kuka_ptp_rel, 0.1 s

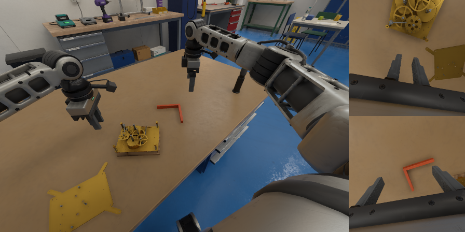R joints 84 38 -74 55 79 -97 131, 577 -329 175, 0 0 -100, -90 43 0, 105. L joints 80 21 -77 80 78 -97 -50, 508 81 150, 2 1 -100, -96 29 -2, 24. Torso joints 379. Base. Head -25 45. Camera 114 -34 495, 64 -30 -71, -42 -91 0

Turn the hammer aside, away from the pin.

L: PTP_REL {A1 0.19, A2 -2.31, A3 -0.57, A4 -2.63, A5 -0.33, A6 0.46, A7 -4.24}
